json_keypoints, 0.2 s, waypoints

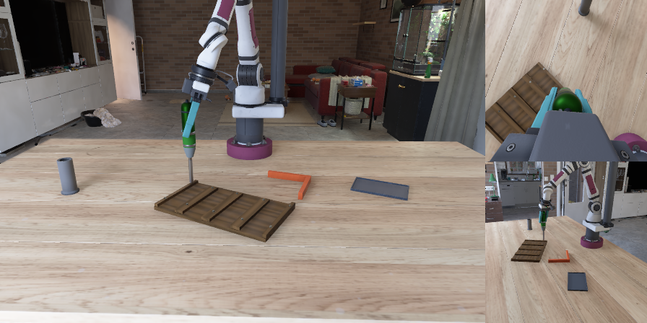R 332 -167 172, 8 -32 -94, -97 -24 0, 35. Camera 1231 17 410, -94 -3 -34, -3 100 0
{"arm": {"points": [322.3, -128.0, 285.2, 358.5, -160.2, 172.0, 305.2, -173.6, 172.1]}}

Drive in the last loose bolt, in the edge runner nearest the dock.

{"arm": {"points": [322.1, -127.9, 282.2, 354.0, -161.3, 169.1, 309.7, -172.4, 169.1]}}
